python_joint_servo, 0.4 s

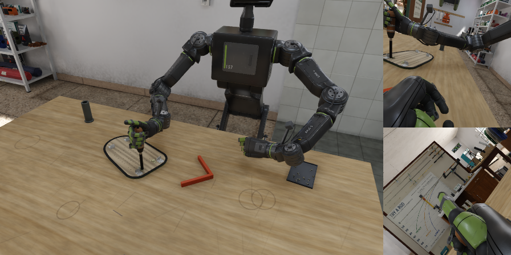R joints 42 30 -48 80 128 34 1, 709 -187 200, 81 58 6, 57 -81 15, 0, tips 66 95 80, 21 37 73, 6 31 64, -11 31 67, -29 45 74. L joints 68 41 -92 66 -26 80 128, 409 134 79, -73 -39 -57, -32 92 -22, 3, tips 17 -34 106, 18 -60 108, 6 -44 74, -10 -40 66, -21 -39 60. Torso joints 364. Base. Camera 1330 255 728, -78 -32 -54, -38 93 0
right.servo_j([0.725, 0.519, -0.834, 1.389, 2.237, 0.599, 0.025])
right.gripper.move(0.000)
right.move_thumb(0.066, 0.095, 0.080)
right.move_index(0.021, 0.037, 0.073)
right.move_middle(0.006, 0.031, 0.064)
right.move_ring(-0.011, 0.031, 0.067)
right.move_little(-0.029, 0.045, 0.074)
left.servo_j([1.186, 0.715, -1.601, 1.157, -0.449, 1.403, 2.226])
left.gripper.move(0.003)
left.move_thumb(0.017, -0.034, 0.106)
left.move_index(0.018, -0.060, 0.108)
left.move_middle(0.006, -0.044, 0.074)
left.move_ring(-0.010, -0.040, 0.066)
left.move_little(-0.021, -0.039, 0.060)
torso.move(0.364)
base.move(0.000, 0.000, 0.000)

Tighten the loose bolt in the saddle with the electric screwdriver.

right.servo_j([0.721, 0.517, -0.832, 1.386, 2.223, 0.596, 0.038])
right.move_thumb(0.064, 0.095, 0.081)
right.move_index(0.021, 0.038, 0.070)
right.move_middle(0.005, 0.033, 0.061)
right.move_ring(-0.012, 0.033, 0.064)
right.move_little(-0.029, 0.045, 0.073)
left.move_thumb(0.018, -0.034, 0.106)
left.move_middle(0.006, -0.044, 0.073)
left.move_ring(-0.010, -0.040, 0.065)
left.move_little(-0.022, -0.039, 0.059)
